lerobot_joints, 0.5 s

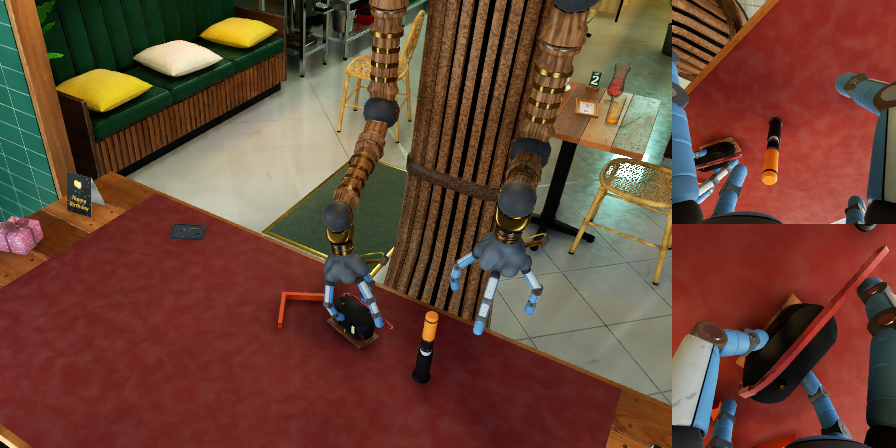R joints 16 -4 -27 81 14 -67 27, 509 -63 70, 12 28 -95, 94 -35 1, 60, tips 0 -39 178, 116 0 177, 1 41 178, -115 0 177. L joints 19 -6 -10 114 -1 -108 -94, 477 298 277, 0 0 -100, -10 100 0, 160, tips 0 90 179, 144 0 159, 0 -90 179, -146 0 158. Torso joints 702. Base. Camera 1633 504 1267, -71 -40 -58, -51 86 4
{"right_j1.pos": 15.6, "right_j2.pos": -4.4, "right_j3.pos": -26.9, "right_j4.pos": 81.2, "right_j5.pos": 13.6, "right_j6.pos": -67.3, "right_j7.pos": 27.3, "right_grip.pos": 30, "right_thumb_x.pos": 0.0, "right_thumb_y.pos": -38.5, "right_thumb_z.pos": 178.0, "right_index_x.pos": 115.7, "right_index_y.pos": -0.1, "right_index_z.pos": 177.3, "right_middle_x.pos": 0.7, "right_middle_y.pos": 40.6, "right_middle_z.pos": 178.0, "right_ring_x.pos": -115.4, "right_ring_y.pos": 0.0, "right_ring_z.pos": 177.0, "left_j1.pos": 19.1, "left_j2.pos": -6.3, "left_j3.pos": -9.8, "left_j4.pos": 114.4, "left_j5.pos": -0.9, "left_j6.pos": -108.2, "left_j7.pos": -94.0, "left_grip.pos": 82, "left_thumb_x.pos": 0.0, "left_thumb_y.pos": 89.5, "left_thumb_z.pos": 179.1, "left_index_x.pos": 144.2, "left_index_y.pos": 0.4, "left_index_z.pos": 159.2, "left_middle_x.pos": 0.1, "left_middle_y.pos": -89.9, "left_middle_z.pos": 179.1, "left_ring_x.pos": -145.8, "left_ring_y.pos": 0.2, "left_ring_z.pos": 157.7, "t1.pos": 702.5, "forward.pos": 0.0, "left.pos": 0.0, "turn_left.pos": 0.0}

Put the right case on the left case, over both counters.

{"right_j1.pos": 16.3, "right_j2.pos": -8.3, "right_j3.pos": -29.8, "right_j4.pos": 84.2, "right_j5.pos": 4.4, "right_j6.pos": -61.1, "right_j7.pos": 59.2, "right_grip.pos": 23, "right_thumb_x.pos": 0.0, "right_thumb_y.pos": -15.4, "right_thumb_z.pos": 167.0, "right_index_x.pos": 115.6, "right_index_y.pos": -0.1, "right_index_z.pos": 177.4, "right_middle_x.pos": -1.5, "right_middle_y.pos": 6.6, "right_middle_z.pos": 161.0, "right_ring_x.pos": -115.1, "right_ring_y.pos": 0.0, "right_ring_z.pos": 177.1, "left_j1.pos": 19.1, "left_j2.pos": -6.3, "left_j3.pos": -9.8, "left_j4.pos": 114.4, "left_j5.pos": -1.0, "left_j6.pos": -108.1, "left_j7.pos": -94.0, "left_grip.pos": 82, "left_thumb_x.pos": 0.0, "left_thumb_y.pos": 89.8, "left_thumb_z.pos": 179.3, "left_index_x.pos": 146.1, "left_index_y.pos": 0.4, "left_index_z.pos": 157.8, "left_middle_x.pos": 0.1, "left_middle_y.pos": -90.2, "left_middle_z.pos": 179.1, "left_ring_x.pos": -145.9, "left_ring_y.pos": 0.2, "left_ring_z.pos": 157.6, "t1.pos": 702.4, "forward.pos": -0.2, "left.pos": -0.2, "turn_left.pos": 0.0}
